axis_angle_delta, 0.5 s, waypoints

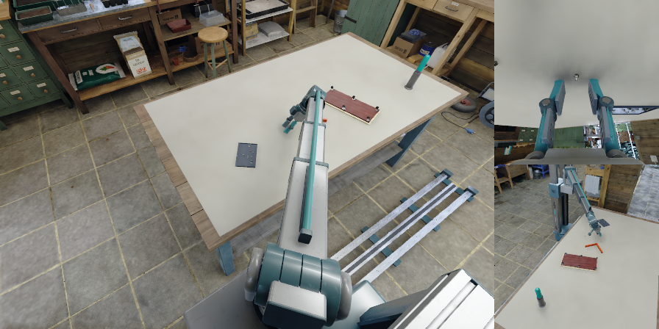R 681 -535 23, 24 43 -87, -87 50 1, 34. Base. Camera 18 130 902, 51 -33 -79, -54 -84 0

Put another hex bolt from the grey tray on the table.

position: -0.1 0.0 4.8
base: 0.0 0.0 0.0
